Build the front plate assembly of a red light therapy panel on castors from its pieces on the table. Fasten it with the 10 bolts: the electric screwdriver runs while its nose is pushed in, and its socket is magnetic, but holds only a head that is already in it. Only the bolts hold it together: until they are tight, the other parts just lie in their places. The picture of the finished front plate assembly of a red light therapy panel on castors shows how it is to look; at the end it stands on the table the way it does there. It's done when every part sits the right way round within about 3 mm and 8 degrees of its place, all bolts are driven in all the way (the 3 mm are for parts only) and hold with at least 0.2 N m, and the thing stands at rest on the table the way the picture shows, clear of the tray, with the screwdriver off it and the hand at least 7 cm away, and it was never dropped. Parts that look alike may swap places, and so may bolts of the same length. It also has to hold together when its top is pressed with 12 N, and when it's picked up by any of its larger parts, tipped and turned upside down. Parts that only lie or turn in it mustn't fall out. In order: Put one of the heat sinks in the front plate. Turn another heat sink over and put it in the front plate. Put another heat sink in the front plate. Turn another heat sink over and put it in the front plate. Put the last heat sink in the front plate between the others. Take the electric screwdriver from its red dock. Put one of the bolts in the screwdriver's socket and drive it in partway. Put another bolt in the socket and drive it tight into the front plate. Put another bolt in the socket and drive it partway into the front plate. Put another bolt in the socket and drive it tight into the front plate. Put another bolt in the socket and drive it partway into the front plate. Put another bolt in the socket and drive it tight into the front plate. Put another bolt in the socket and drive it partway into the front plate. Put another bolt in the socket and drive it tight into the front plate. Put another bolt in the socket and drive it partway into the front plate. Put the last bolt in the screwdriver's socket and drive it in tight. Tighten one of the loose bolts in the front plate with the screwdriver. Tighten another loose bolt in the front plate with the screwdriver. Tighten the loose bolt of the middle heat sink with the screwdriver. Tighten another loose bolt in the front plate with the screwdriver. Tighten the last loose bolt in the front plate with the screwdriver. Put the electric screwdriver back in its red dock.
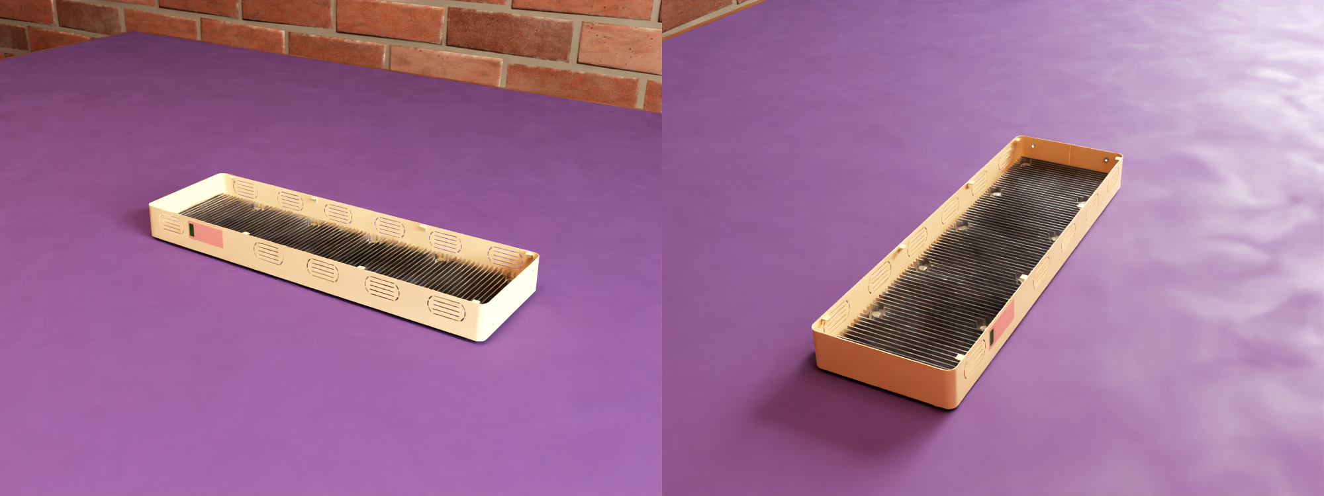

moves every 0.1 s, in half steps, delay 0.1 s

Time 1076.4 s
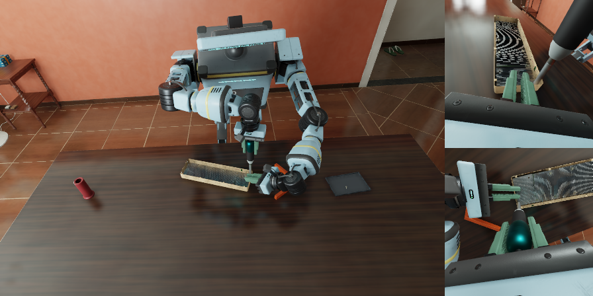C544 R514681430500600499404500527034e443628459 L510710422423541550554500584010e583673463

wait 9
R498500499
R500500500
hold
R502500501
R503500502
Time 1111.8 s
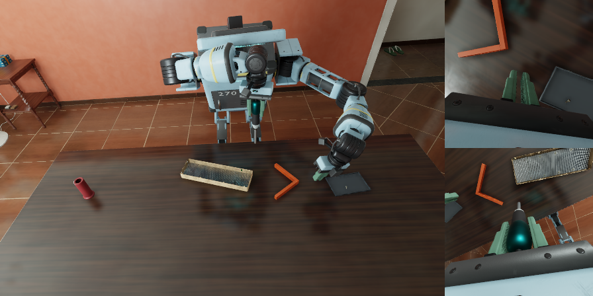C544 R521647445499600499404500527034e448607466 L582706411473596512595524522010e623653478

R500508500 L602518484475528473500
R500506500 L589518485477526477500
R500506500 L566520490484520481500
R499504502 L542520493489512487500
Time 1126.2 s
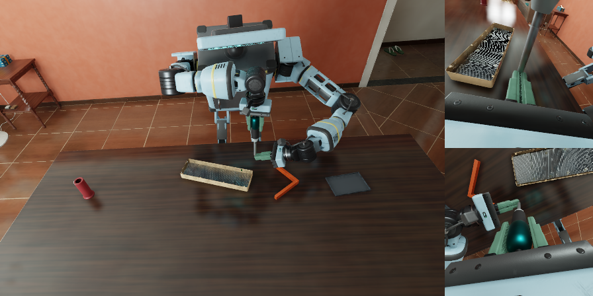C544 R521664444500600500405500531034e446615463 L521704445410535525527500596002e624674485

R500496500500542500500
R499496502500516500500
R499496502500496500500
R500496500
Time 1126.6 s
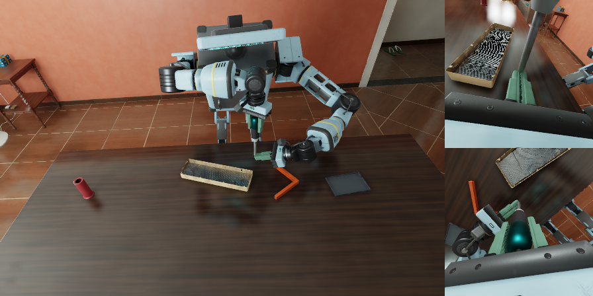C544 R520664444500600500419500559034e446613463 L521704445410535525527500596002e624674485

hold
hold
hold
hold
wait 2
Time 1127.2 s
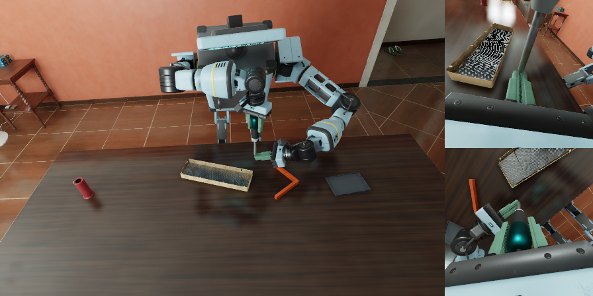C544 R520664444500600500418500557034e446613463 L521704445410534525527500596002e624674485

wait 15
L500502500500500500514
L500502500500500500508
hold
hold
hold
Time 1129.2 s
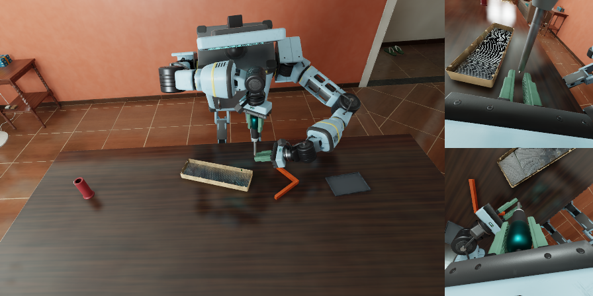C544 R520664444500600500418500557034e446613463 L521704445410534525527500596016e624674485

hold
hold
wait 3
R500496500
R500494500
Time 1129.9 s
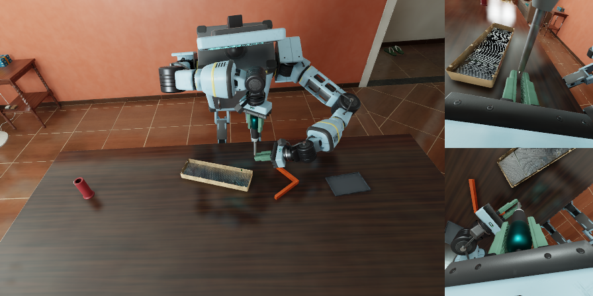C544 R520664444500600500418500557034e446613463 L521704445410534525527500596010e624674485

R500490500
R500484500
R500482500
R502486501
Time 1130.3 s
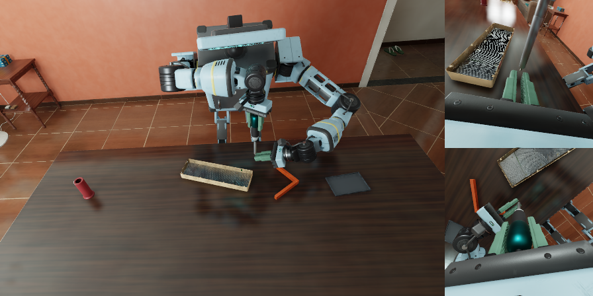C544 R520661444500600500418500557034e446612464 L521704445410534525527500596010e624674485

R500492500
R495492497500498500500
R489494487500496500500
R480498476500492500500
